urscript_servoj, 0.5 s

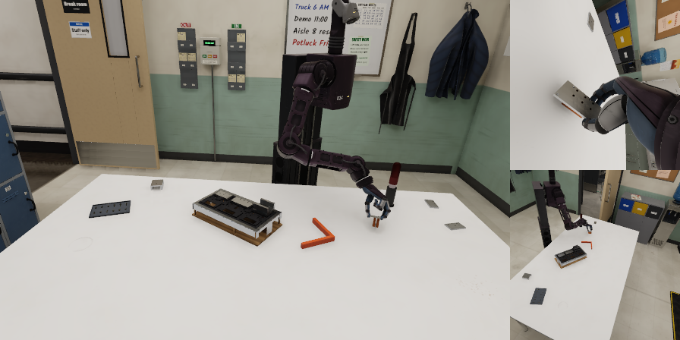R joints 8 38 -43 103 -6 -53 21, 450 -194 59, 24 -39 -89, 88 47 3, 31, tips 13 19 104, 20 62 105, 5 62 105, -9 36 47, -18 35 43. Torso joints 776. Base. Camera 886 -1187 671, -68 61 -41, 66 75 2
servoj([0.1400, 0.6650, -0.7497, 1.8010, -0.1075, -0.9273, 0.3589])
rq_move(157)
set_thumb([0.013, 0.019, 0.104])
set_index([0.020, 0.062, 0.105])
set_middle([0.005, 0.062, 0.105])
set_ring([-0.009, 0.036, 0.047])
set_little([-0.018, 0.035, 0.043])
set_torso([0.776])
set_base([0.000, 0.000, 0.0000])

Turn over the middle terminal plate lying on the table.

servoj([0.2614, 0.8047, -0.7913, 1.6469, 0.4834, -0.6641, 0.2486])
rq_move(204)
set_thumb([0.015, 0.038, 0.099])
set_index([0.019, 0.052, 0.103])
set_middle([0.005, 0.054, 0.102])
set_little([-0.018, 0.034, 0.043])
set_base([0.000, 0.000, -0.0004])
